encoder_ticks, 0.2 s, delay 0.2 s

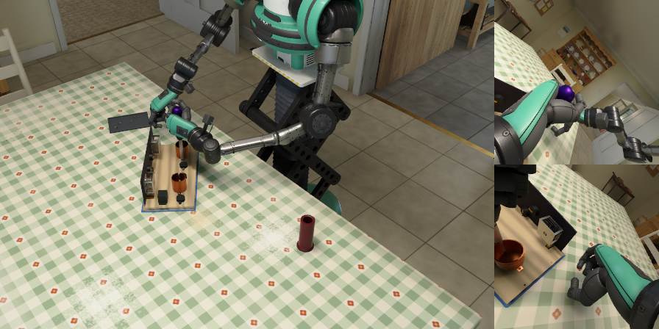R joints 10 35 -38 116 3 -75 62, 425 -145 52, -1 9 -100, 97 -23 -3, 11, tips 18 29 106, 17 65 107, 6 43 74, -10 41 66, -21 39 60. L joints 17 16 -27 79 124 -63 -14, 412 -40 200, -51 -85 11, -86 49 -13, 0, tips 35 -64 103, 20 -37 69, 6 -36 69, -9 -32 65, -21 -30 63. Torso joints 318. Base. Camera 989 1219 1069, -43 -64 -63, -83 56 -1
2159,2442,1620,3363,2087,1192,2751,11,18,29,106,17,65,107,6,43,74,-10,41,66,-21,39,60,2239,2232,1737,2945,3463,1337,1894,0,35,-64,103,20,-37,69,6,-36,69,-9,-32,65,-21,-30,63,318,0,0,2048

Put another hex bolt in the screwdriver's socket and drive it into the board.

2196,2595,1685,3226,2431,1473,2475,11,18,28,106,17,65,107,6,44,74,-10,41,66,-21,39,59,2238,2227,1737,2935,3468,1333,1892,0,34,-65,102,21,-46,56,5,-43,57,-10,-41,52,-22,-40,48,317,0,0,2048
